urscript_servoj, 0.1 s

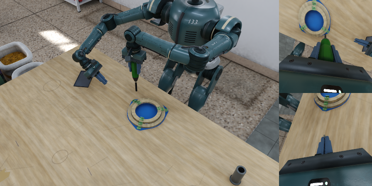R joints 68 48 -80 64 -57 84 -102, 493 -247 835, -25 64 -72, 93 36 0, 2. L joints 98 7 -86 85 -82 96 -86, 434 -43 1004, 0 0 -100, 27 -96 0, 33. Torso joints 357. Base. Camera 1042 619 1759, -48 -51 -72, -70 71 -3
servoj([1.1933, 0.8327, -1.4046, 1.1203, -0.9885, 1.4737, -1.7801]) # right
rq_move(251) # right
servoj([1.7177, 0.1177, -1.4986, 1.4793, -1.4298, 1.6740, -1.4990]) # left
rq_move(177) # left
set_torso([0.357])
set_base([0.000, 0.000, 0.0000])

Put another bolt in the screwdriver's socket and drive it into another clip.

servoj([1.0827, 0.8224, -1.3615, 1.1962, -0.8043, 1.3909, -1.7710]) # right
rq_move(254) # right
servoj([1.7272, 0.0257, -1.4964, 1.3668, -1.4329, 1.6755, -1.5201]) # left
rq_move(255) # left
set_torso([0.359])
